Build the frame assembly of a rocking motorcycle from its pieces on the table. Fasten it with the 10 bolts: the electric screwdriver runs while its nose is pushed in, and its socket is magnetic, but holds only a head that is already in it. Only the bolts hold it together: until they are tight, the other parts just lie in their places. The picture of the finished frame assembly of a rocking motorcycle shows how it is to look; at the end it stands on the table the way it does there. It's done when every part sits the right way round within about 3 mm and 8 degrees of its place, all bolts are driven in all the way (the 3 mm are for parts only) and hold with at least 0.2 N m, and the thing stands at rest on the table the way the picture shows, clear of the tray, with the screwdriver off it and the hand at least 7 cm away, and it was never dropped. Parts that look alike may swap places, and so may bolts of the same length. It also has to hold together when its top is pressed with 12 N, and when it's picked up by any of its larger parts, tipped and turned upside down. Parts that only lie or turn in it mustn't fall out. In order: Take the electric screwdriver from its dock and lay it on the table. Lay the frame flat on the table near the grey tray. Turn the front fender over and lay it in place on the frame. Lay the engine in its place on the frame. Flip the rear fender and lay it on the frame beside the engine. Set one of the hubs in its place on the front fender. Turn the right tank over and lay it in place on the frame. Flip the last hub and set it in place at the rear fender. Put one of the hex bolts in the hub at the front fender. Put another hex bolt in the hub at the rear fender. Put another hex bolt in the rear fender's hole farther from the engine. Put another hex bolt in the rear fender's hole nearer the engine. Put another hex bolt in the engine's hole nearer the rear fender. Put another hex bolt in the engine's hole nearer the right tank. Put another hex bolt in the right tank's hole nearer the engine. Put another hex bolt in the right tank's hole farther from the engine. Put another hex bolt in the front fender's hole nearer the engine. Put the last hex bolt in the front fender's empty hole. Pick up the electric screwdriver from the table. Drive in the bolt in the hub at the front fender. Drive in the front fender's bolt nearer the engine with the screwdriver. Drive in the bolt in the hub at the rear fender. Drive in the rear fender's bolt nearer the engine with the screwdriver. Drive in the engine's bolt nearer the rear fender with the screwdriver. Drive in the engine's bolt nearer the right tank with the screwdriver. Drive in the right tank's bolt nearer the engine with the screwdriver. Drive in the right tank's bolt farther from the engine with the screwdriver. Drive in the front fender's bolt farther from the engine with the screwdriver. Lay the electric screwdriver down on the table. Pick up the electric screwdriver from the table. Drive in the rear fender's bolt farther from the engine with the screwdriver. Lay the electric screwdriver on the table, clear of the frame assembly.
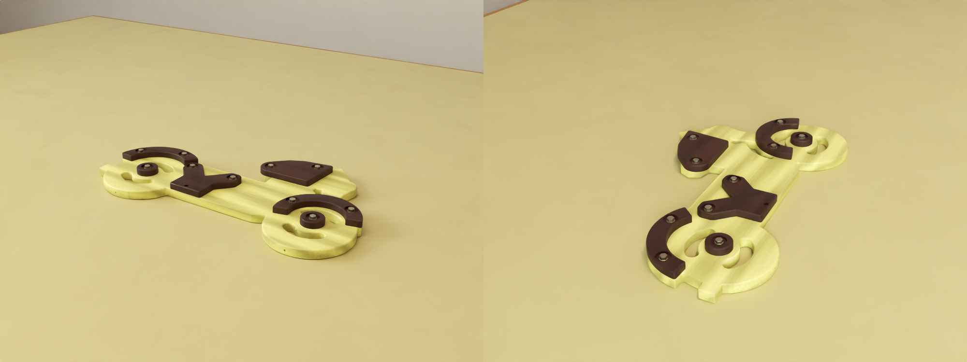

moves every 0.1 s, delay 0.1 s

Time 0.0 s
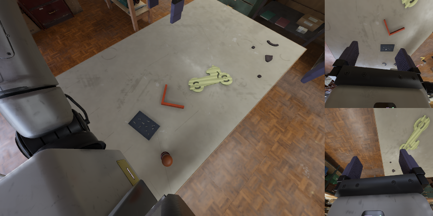C569 R594556281501600500432501573094e602544207 L502556354499600498566499425094e424507330 E548569

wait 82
R500496500 L500496500
R500490500e500490500 L500490500e500490500
R500483500e500482500 L500483500e500481500
R500477500e501476499 L500477500e500475501
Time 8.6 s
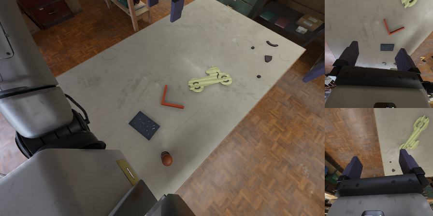C569 R594555281501600500432501573094e602545207 L502555354499600498566499425094e425508330 E548569

R500474500e500473500 L500473500e500473501
R500469500e500468500 L500469500e500468501
R500467500e501466500 L500467500e500465502
R500466500e502466500 L500466500e499462504
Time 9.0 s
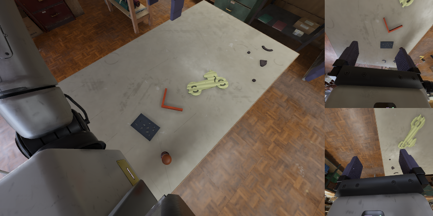C569 R594552281501600500432501573094e601541207 L502552354499600498567499425094e425505328 E548569

R500467500e503467501 L500468500e499462506
R500470500e505469501 L500471500e498462508
R500475501e506473501 L500474500e497465510
R500480501e507479501 L500480500e497469511
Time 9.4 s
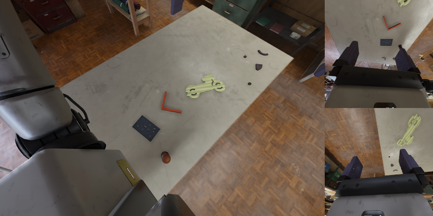C569 R593549281501600500432501573094e600540207 L502550354499600498566499425094e425505327 E548569

R500486500e507485500 L500487501e497476511
Re507492500 L500494501e497484511
hold
hold
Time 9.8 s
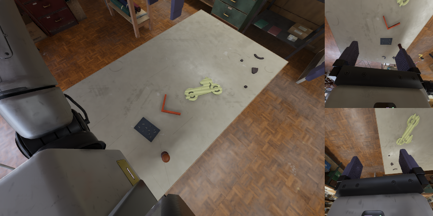C569 R593554281501600500432501573094e601543207 L502554355499600498566499425094e425507329 E548569

R500500500 L500500499
hold
hold
hold
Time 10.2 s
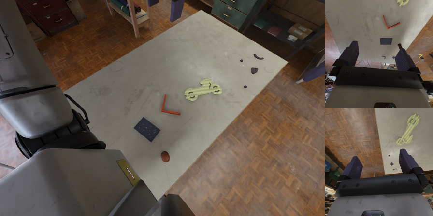C569 R594554281501600500432501573094e602543207 L502554354499600498566499425094e425506329 E548569

B500498505
B500495514
B500490526
B499486536
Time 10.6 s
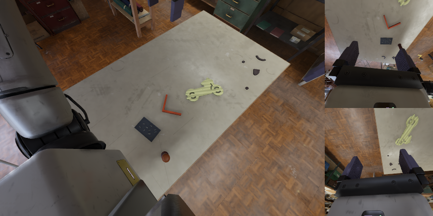C569 R594554281501600500432501573094e602543207 L502554354499600498566499425094e425506329 E548569

B499482546
B499479555
B497475564
B495473570
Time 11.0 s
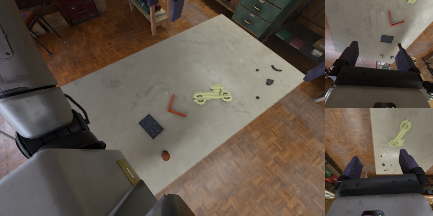C569 R594554281501600500432501573094e601543205 L502554354499600498566499425094e427506331 E548569

B494471574
B492469578
B489469580
B487470581
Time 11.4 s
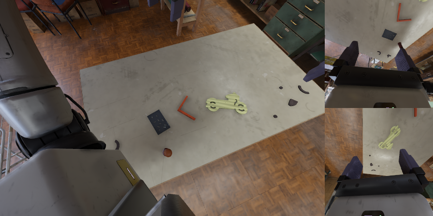C569 R594554281501600500432501573094e601543207 L502554354499600498566499425094e424506329 E548569

B486471579
B486473576
B485476572
B485479566
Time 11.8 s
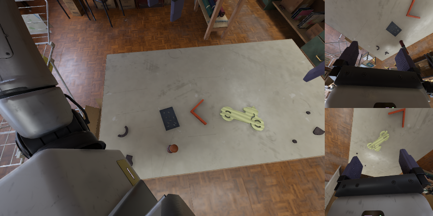C569 R594554281501600500432501573094e601542205 L502554354499600498566499425094e427506332 E548569

B486482559
B487486550
B489489540
B492492531
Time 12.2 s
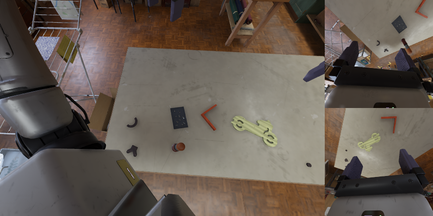C569 R593554281501600500432501573094e602542207 L502554354499600498566499425094e425506329 E548569

B495495520
B498498509
hold
hold
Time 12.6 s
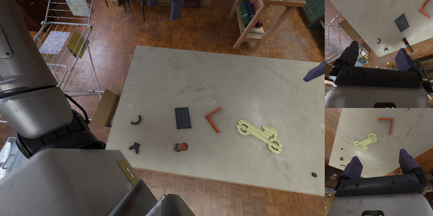C569 R594554281501600500432501573094e602542207 L502554354499600498566499425094e425506329 E548569

hold
hold
hold
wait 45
R497505499501501502500e502500495
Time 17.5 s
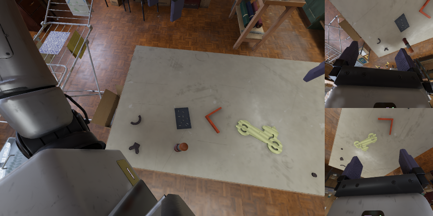C569 R594554281501600500432501573094e602543207 L502554354499600498566499425094e425506329 E548569

R494511497502503505492e504499489
R487522493503507510500e508501480
R481533490504511515486e511505472
R476542487504513518500e514517468
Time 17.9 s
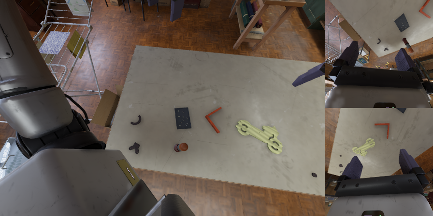C569 R589561280491600503438492578091e603543202 L502554354499600498566499425094e425506329 E548569

R474545485504514521487
R473545483503514522500
R473545482501513523495
R474545483500512523500e508539471
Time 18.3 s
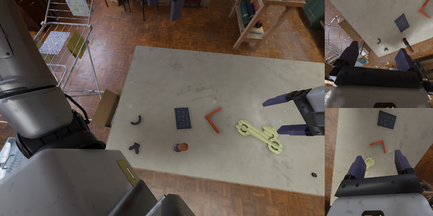C569 R579579273464593512460473587070e609554189 L502554354499600498566499425094e424506329 E548569

R474544484499512524497 Le500500500
R474542485498512524500e502538473
R474543484497511524497
R474540485498510523500
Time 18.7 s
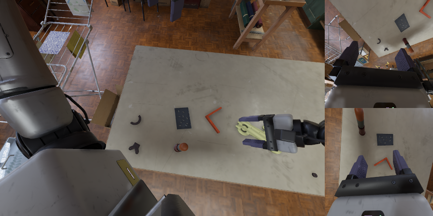C569 R568597267438576519487466593063e611570177 L502554354499600498566499425094e425506329 E548569

R474542486497510523500
R475542486497510524500
R476542485497509524500e489537476
R476542484496508524500
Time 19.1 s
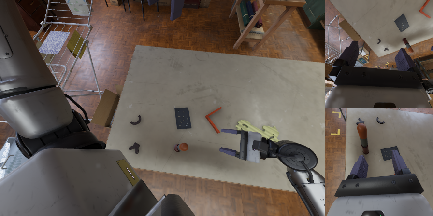C569 R557615261419551527513469594063e609587166 L502554354499600498566499425094e425506329 E548569

R476542484495506524500
R476542484494505524500
R476540485494504524500
R475537488494502522500
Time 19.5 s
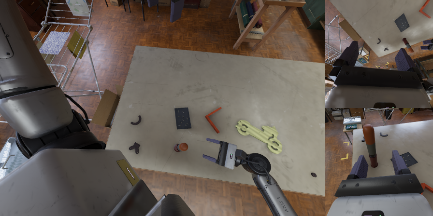C569 R547634254408522532530485594063e603604158 L502555354499600498567499425094e425506329 E548569

R474532493495501519500
R473521500497501513500e487524505
R473511505498500507500
R477505506
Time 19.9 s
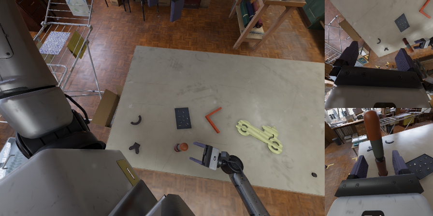C569 R534645252406501533533499594063e594620159 L502554354499600498566499425094e425506329 E548569

R482502505500500500500
R489500503
R496500501
hold
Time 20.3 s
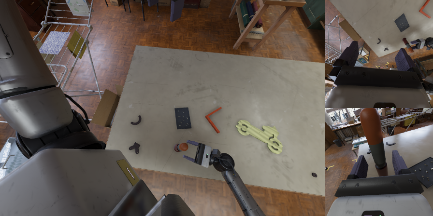C569 R529646254406500533533499594063e593622160 L502554354499600498566499425094e425506329 E548569

hold
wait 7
R499500500
R495500502
R491500504
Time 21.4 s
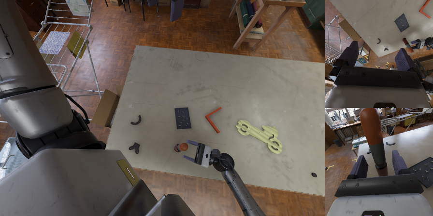C569 R529646254406501533533499594063e593622161 L502554354499600498566499425094e425506329 E548569

R487500505
R486500505
R488501504
R492501502
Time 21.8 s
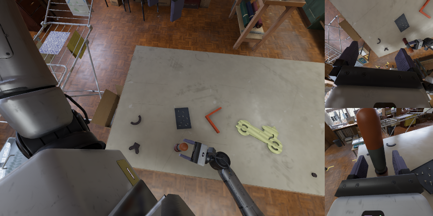C569 R524646256406501533533499594063e592624163 L502554354499600498566499425094e425506329 E548569

R496500501
R499500500
hold
R500500500500500500460
R500500500500500500460
